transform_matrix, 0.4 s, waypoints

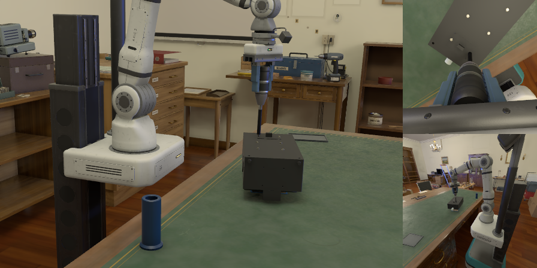R 480 -38 266, 1 0 -100, -54 -84 0, 38. Base. Camera 771 -1409 461, -31 92 -24, 94 33 3
matrix: 0.843 -0.537 0.005 0.480 -0.537 -0.844 -0.002 -0.038 0.005 -0.001 -1.000 0.266; gripper: 0.038
base: 0.000 0.000 0.000

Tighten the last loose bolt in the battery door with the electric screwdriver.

matrix: 0.844 -0.537 0.005 0.480 -0.537 -0.844 -0.002 -0.038 0.005 -0.001 -1.000 0.261; gripper: 0.028
